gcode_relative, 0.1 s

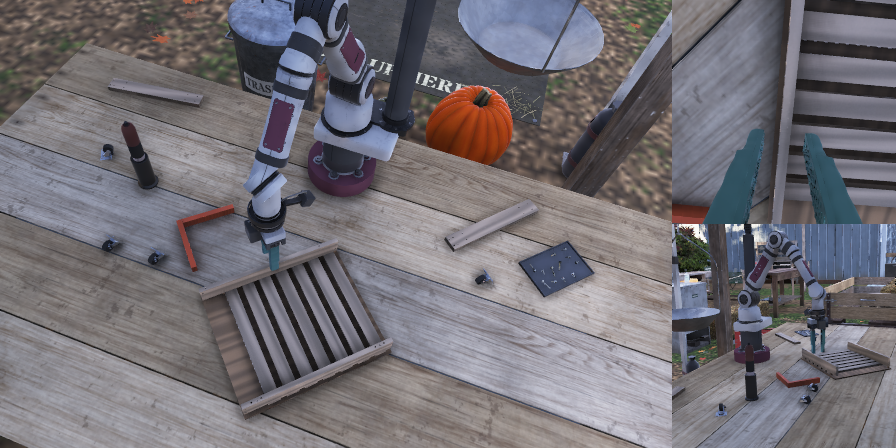R 341 -42 82, 0 0 -100, 71 71 0, 32. Camera 806 200 986, -54 -13 -83, -33 94 7

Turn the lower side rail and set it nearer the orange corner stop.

G91 G1 X0.0 Y0.0 Z-3.0
